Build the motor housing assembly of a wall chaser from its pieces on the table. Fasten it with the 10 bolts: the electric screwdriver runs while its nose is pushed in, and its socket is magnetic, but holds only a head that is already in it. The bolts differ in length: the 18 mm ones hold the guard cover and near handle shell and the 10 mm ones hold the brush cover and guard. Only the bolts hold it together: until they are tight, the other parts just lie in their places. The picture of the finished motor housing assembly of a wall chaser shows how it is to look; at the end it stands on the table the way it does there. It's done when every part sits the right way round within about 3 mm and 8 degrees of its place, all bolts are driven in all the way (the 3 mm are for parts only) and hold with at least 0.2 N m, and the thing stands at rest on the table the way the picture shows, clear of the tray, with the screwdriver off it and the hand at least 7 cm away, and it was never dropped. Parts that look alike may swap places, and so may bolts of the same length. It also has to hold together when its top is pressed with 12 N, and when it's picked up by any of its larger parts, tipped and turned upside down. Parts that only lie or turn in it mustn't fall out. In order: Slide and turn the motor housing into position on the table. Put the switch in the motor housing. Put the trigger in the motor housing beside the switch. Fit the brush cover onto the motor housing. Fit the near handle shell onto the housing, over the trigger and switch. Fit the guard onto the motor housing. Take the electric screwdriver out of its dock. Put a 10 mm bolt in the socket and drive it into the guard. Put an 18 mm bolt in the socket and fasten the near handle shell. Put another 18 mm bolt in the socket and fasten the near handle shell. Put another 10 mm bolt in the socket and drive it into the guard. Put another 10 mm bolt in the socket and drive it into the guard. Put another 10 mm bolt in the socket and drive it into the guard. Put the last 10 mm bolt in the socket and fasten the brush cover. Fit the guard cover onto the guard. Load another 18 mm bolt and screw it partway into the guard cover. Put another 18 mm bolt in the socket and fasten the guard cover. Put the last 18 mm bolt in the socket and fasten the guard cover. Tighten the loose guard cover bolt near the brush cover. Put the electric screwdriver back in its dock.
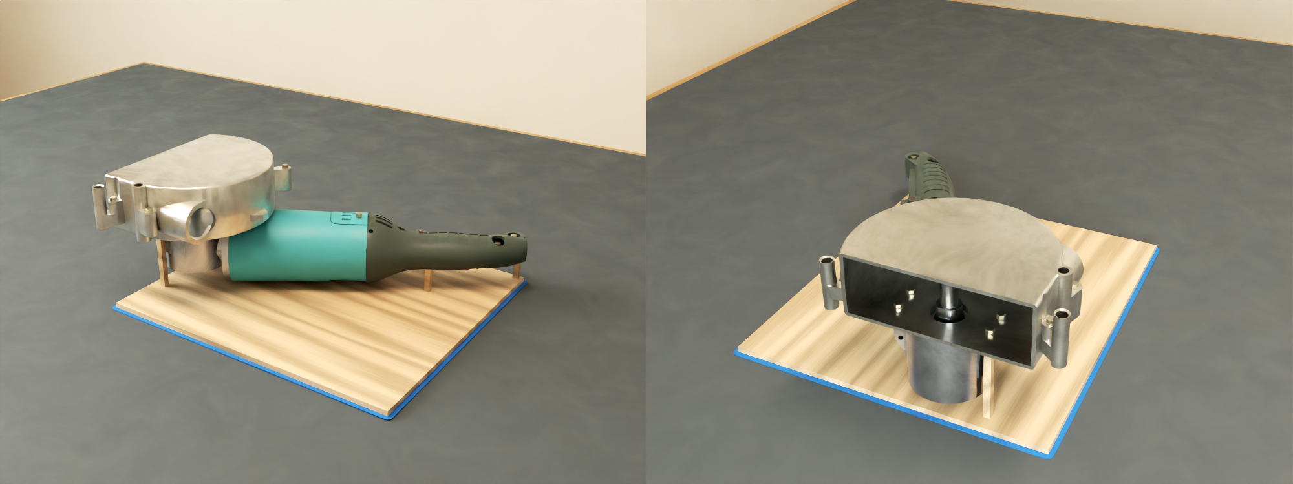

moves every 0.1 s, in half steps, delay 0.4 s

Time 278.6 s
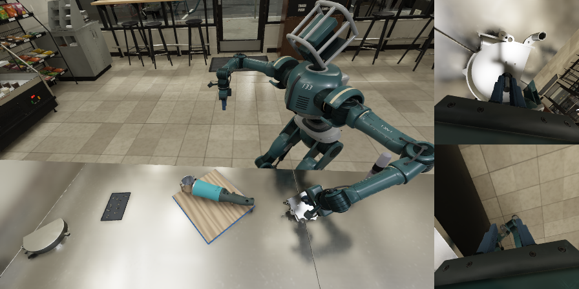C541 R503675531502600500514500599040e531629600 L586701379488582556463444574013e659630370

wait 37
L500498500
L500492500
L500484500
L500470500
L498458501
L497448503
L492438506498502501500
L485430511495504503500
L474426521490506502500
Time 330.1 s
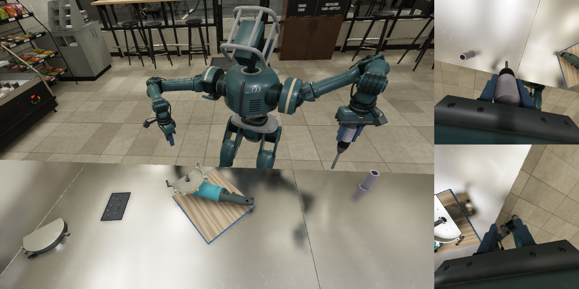C541 R431675453501600501445500584040e406629523 L607630394500600500401500511038e650590456

L395502482499524503500
L401502481499524503500
L412500485498522501500e442482456
L428500491498516501500e461502454
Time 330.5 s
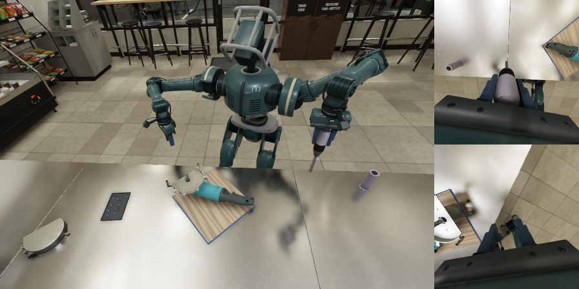C541 R431675454501600501445500584040e406629523 L584630391501600501405500530038e640581444

L451500494499510503500e476510463
L472498495499506503500
L488496497e495506489
L496496500500502500500
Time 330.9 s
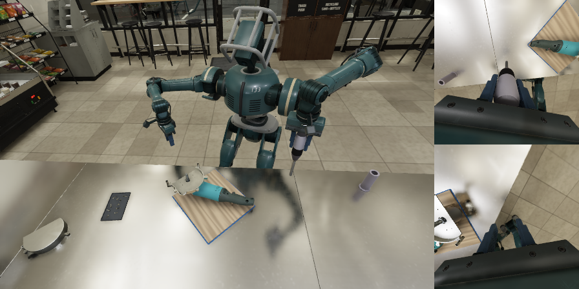C541 R431675454501600501445500584040e406630523 L564631388500600501411500545038e626575434

hold
hold
hold
hold
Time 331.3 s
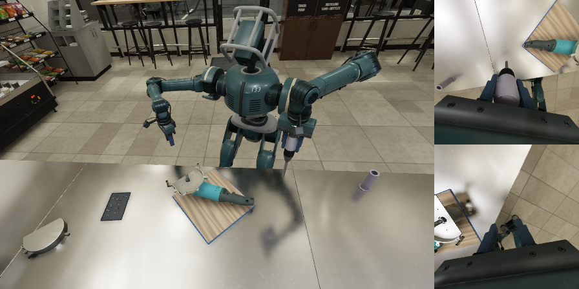C541 R431675454501600501445500584040e406629523 L559631387499600500413499549038e622577428

B500498502
B501495504
B501491506
B502487509
B502484512
B503481514
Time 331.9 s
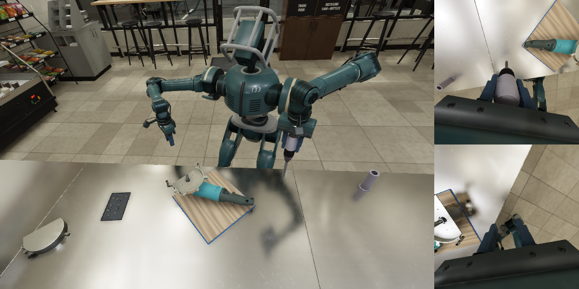C541 R431675453501600501445500583040e406629523 L559631388500600501413499549038e622577428

B503478516
B504475518
B504472520
B504470522
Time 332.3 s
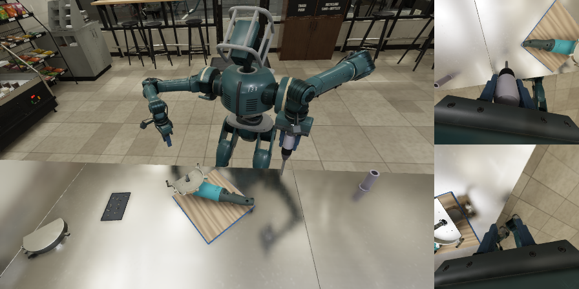C541 R427675452501600501442500582040e401629521 L557631390500600501411499546038e619577432

B505468523
B505466525
B506464526
B506463527
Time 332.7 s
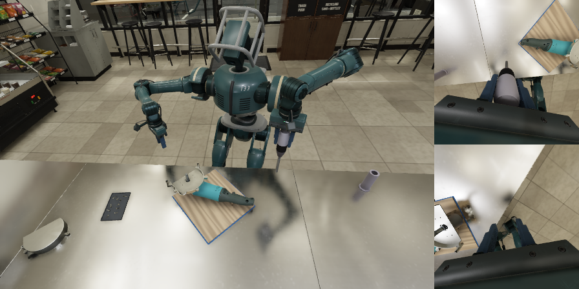C541 R419675449501600501438500579040e390629517 L553631395499600501409499541038e613577439

B506462528
B506461529
B506460529
B506460529
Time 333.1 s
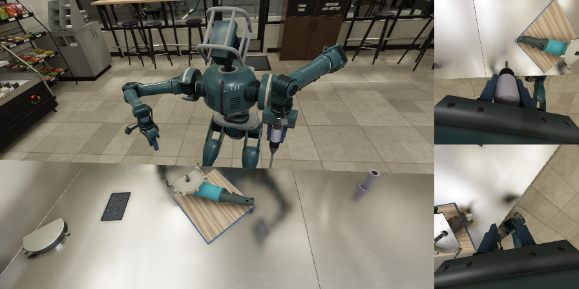C541 R410675445501600501432500574040e376629511 L547631400499600500406499534038e605577449

B507459530
B507460529
B506461529
B505463527
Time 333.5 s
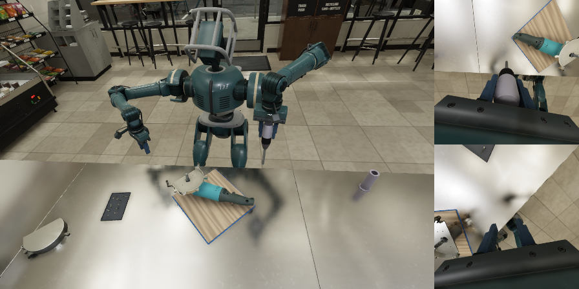C541 R400675439501600501426500568040e361629502 L540631406499600500404499526038e593577460

B505464527
B506464526
B506466524
B505469522
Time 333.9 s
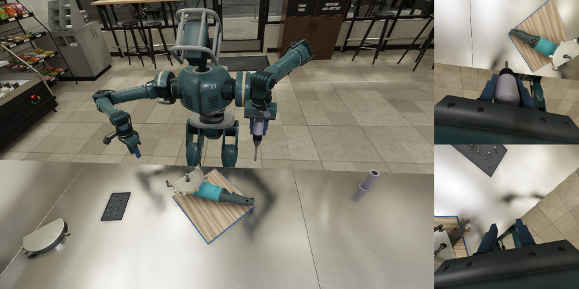C541 R390675432501600501421500561040e346629491 L533631412499600500402499518038e581577470

B504471522
B504474520
B503476517
B503479515
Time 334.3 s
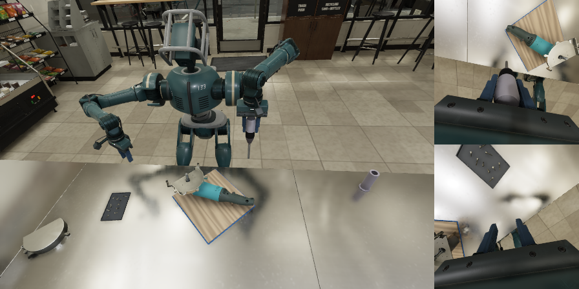C541 R382675426501600501417500555040e333629481 L526631416499600500401499511038e569577477

B502483513
B502486510
L502498499 B502489508
B501492505
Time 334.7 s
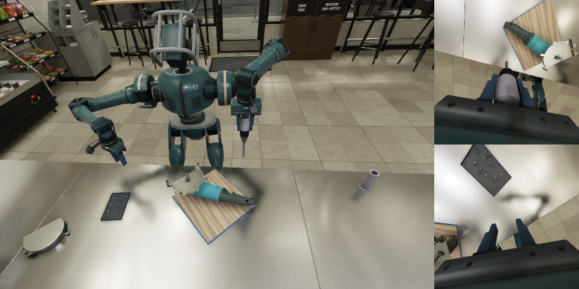C541 R376675421501600501414500550040e324629473 L521631419499600500400499505038e560577483

B500496503
hold
hold
hold
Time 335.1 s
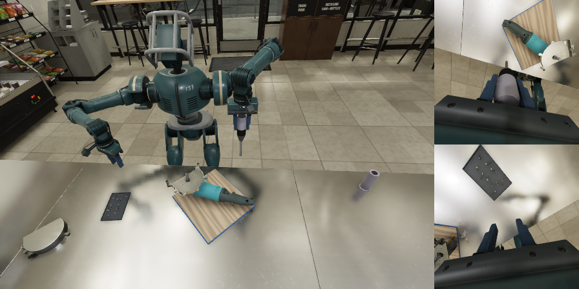C541 R374675418501600501412500548040e319629468 L518631420499600500400499502038e555577485

hold
hold
hold
hold
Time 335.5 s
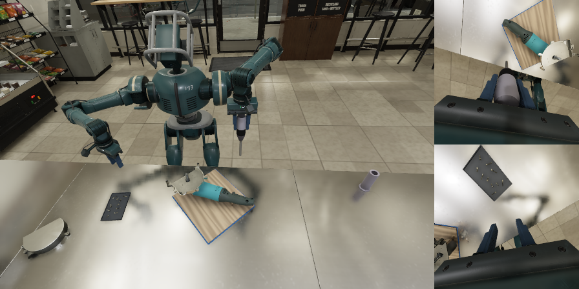C541 R374675418501600501412500548040e318629467 L518631420499600500400499502038e554577486

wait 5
R499500498500500500503
R498504492500504500500
R495508480500508500488
R491514456500516500500
R487520433500524500483
R486526416498530501500
R482530409498534501493
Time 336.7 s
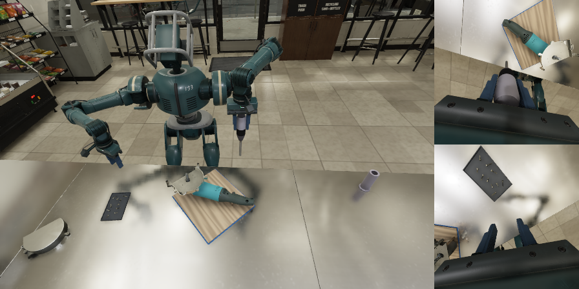C541 R373675417501600501413500548043e319630467 L518631420499600500400499502038e554577486

R482528413498532501500
R485524428498528501500
R490516450498520501500
R495508469498512501500
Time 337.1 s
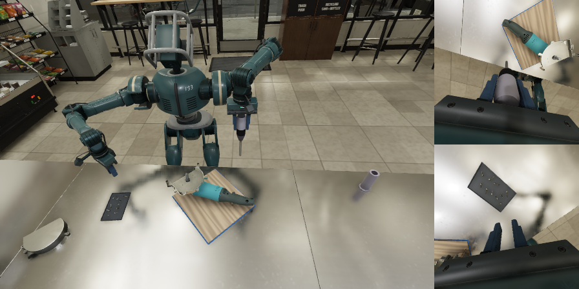C541 R371679404501600501421500562023e323631460 L518631420499600500400499502038e554577486

hold
R498500496498500501503
R500500500
R500500500500500500495
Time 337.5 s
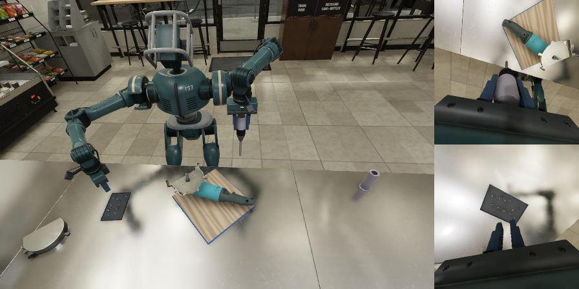C541 R368684389501600501435500576016e329633452 L518631420499600500400499502038e554577486

hold
hold
hold
hold
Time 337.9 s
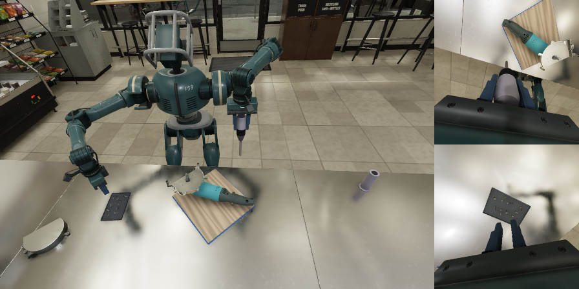C541 R368684387500600500437500577019e330633452 L518631420499600500400499502038e554577486

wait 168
R503504497501502497500
R505510491503506492503
R511524482507512486500
R514536474509518481495
R519550469513524476500
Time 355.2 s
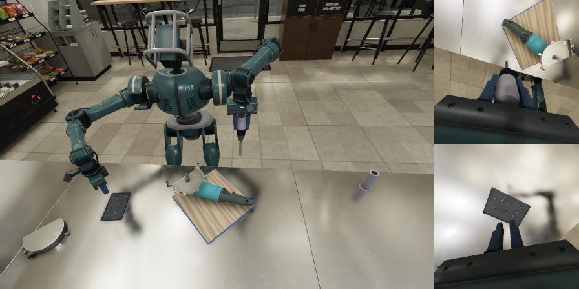C541 R368684387500600501437500577014e330633452 L518631420499600500400499502038e554577486

R519560469516526473496
R517564475515524475500
R510560484512520479500
R506552493509512485500
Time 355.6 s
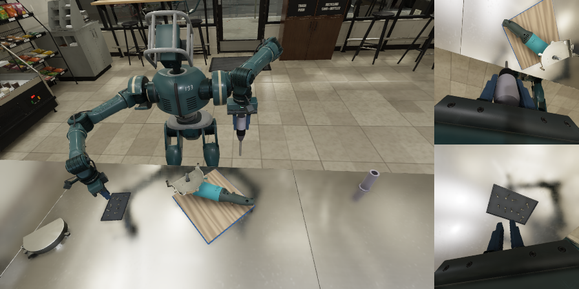C541 R371690383512599506445502584012e333636449 L518631420499600500400499502038e554577486

R503544497504506494500
R502536499501504497500
R499528503
R499518503
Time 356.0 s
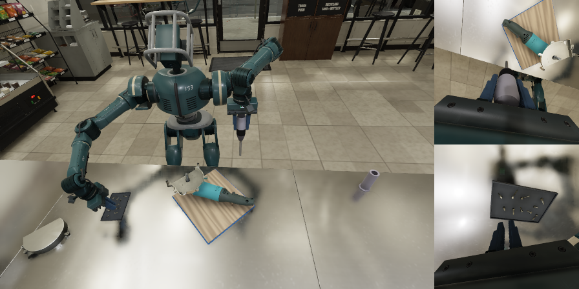C541 R374703378530594513460500591010e340643444 L518631420499600500400499502038e554577486

R500510500
hold
hold
hold
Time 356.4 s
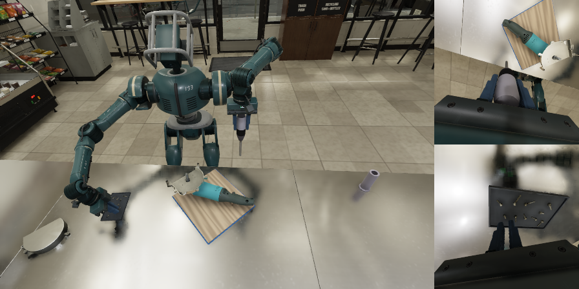C541 R374710379533594514462500592010e342647444 L518631420499600500400499502038e554577486

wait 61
R500504500
R498506501
R498508501
R500510500
hold
R500504500
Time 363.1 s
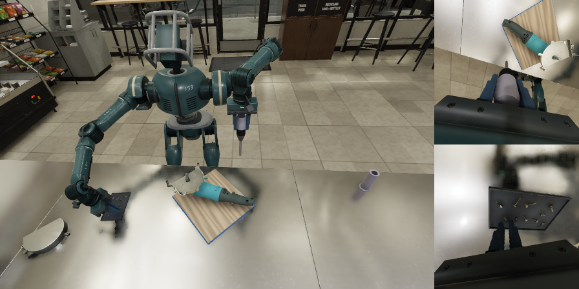C541 R374711378532594513462500592010e342648444 L518631420499600500400499502038e554577486

R498502501
R500502500500500500497
hold
hold
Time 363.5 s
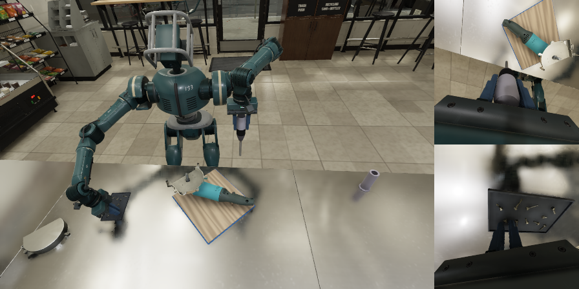C541 R374713378532594513462500592010e343649443 L518631420499600500400499502038e554577486

R501502502500500500497
hold
hold
hold
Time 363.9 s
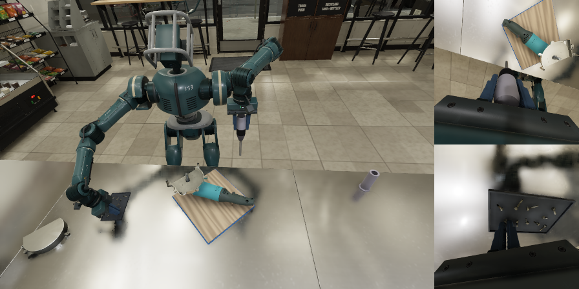C541 R374713378532594513462500592005e343649443 L518631420499600500400499502038e554577486

hold
R498502501500500500504
hold
hold
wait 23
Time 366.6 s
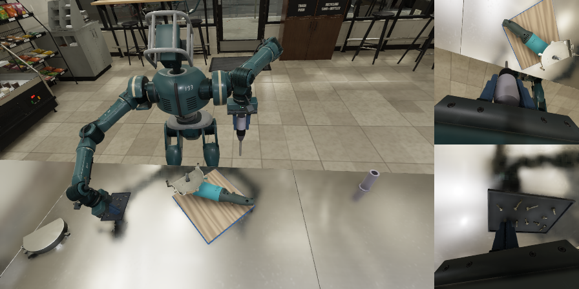C541 R374713379532594513462500592002e343649444 L518631420499600500400499502038e554577486

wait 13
L496498500501500502500
L488502499501500506500
R500500500 L472508495500500515500
R500494500 L447516494503500530500
R500484500500498500500 L422524492504500542500
R501468502499496498500 L401530490507500554500
R505456502496490495500 L388532490506500561500
R511448506491478491500 L383534490506500566500
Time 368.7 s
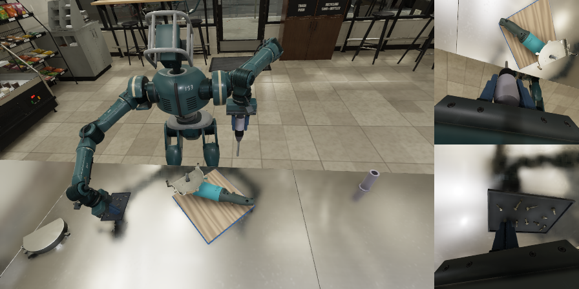C541 R374713379532594513462500592002e343649444 L515632420494600501400494502038e555578485

R517446512487464486500 L386532491506500566500
R524448518480450481500 L389530489508500565500e517568450
R530454522475440474500 L398526489506500561500
R534462526470436474500 L414520489504498553500
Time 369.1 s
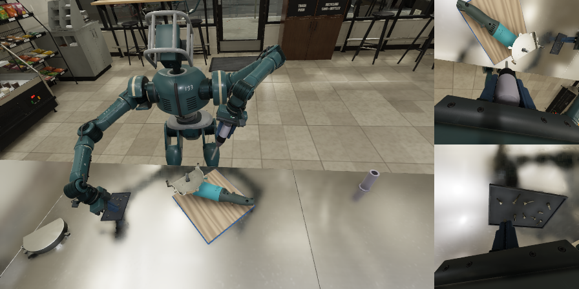C541 R374707379533593513458502591002e341646444 L495639418459591505409459501038e558584479

R538468529468438473500 L432516491504498542500e495542465
R540472530466440474500 L456510496502500528500
R543476531464438475500 L473504499500500515500
R544480533462440474500 L488500499e497502493
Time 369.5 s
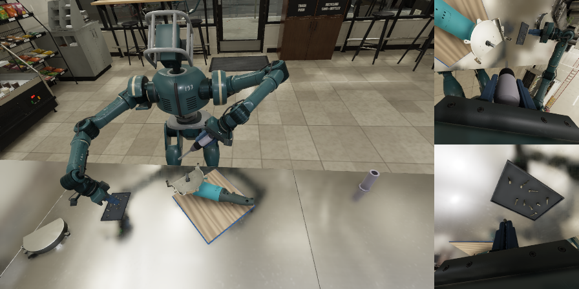C541 R379697382541590513432521570002e337644447 L472645415423564509436423498038e560597469

R546482534460440474500 L496498500500500504500
R544486535460444474500
R547488536457444473500
R545490536453444473500
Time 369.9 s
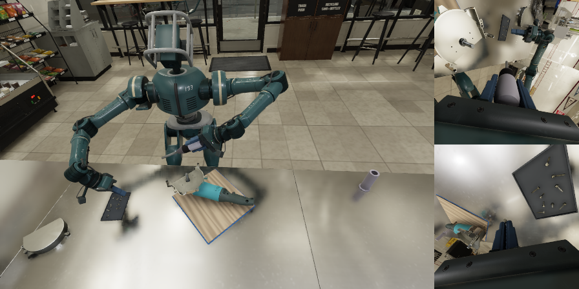C541 R387691388552585512416547526002e332646452 L462648414411546509454411496038e560604463

R546492538451446474500
R547492536452450476500
R547492536449450475500
R547494536447452476500
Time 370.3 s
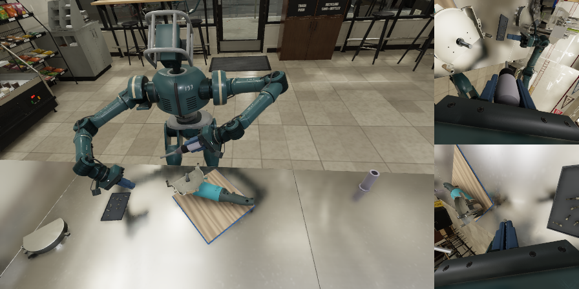C541 R397688396562578512426563475002e329649456 L462648414411544509455411496038e559604463

R545496536447454476500
R544496535445454477500
R544496533443456478500
R541498532446462478500
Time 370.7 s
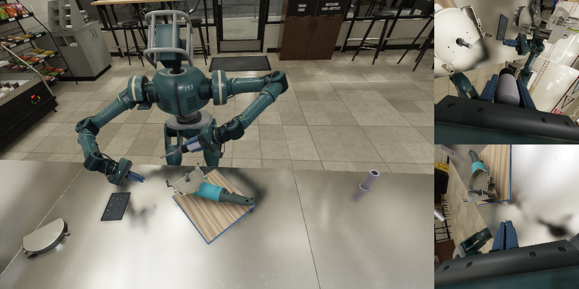C541 R406686403571570511456555429002e327653461 L462648414411544509455411496038e559604463

R532498527456470481500
R523498520469478486500
R515500513481486491500
hold
